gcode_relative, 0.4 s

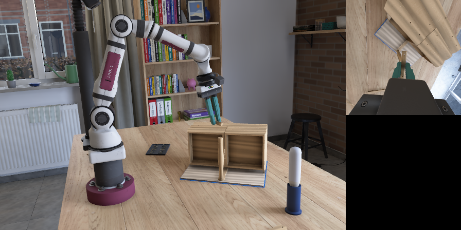R 396 -36 234, 18 -3 -98, 98 10 18, 11. Camera -18 -1036 523, 24 94 -23, 96 -26 -6

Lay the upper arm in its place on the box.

G91 G1 X2.6 Y87.9 Z1.4 A1.1 B3.7 C6.4 S0.0
